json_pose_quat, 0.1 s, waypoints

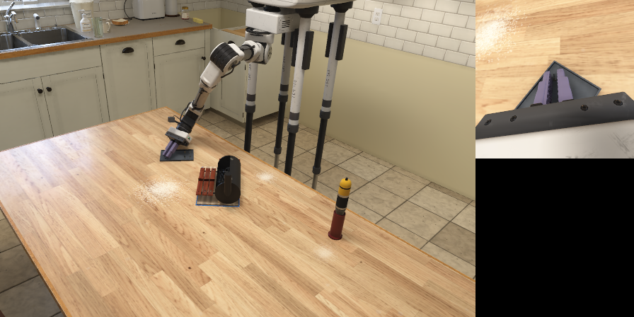R 750 -28 19, 77 14 -62, 18 -98 0, 11. Base. Camera 1571 1298 891, -60 -63 -50, -74 67 4
{"arm": {"position": [0.750, -0.028, 0.019], "rotation": [0.041, -0.896, -0.078, -0.435], "gripper": 0.011}, "base": [0.000, 0.000, 0.000]}

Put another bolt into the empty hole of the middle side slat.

{"arm": {"position": [0.750, -0.026, 0.018], "gripper": 0.008}}
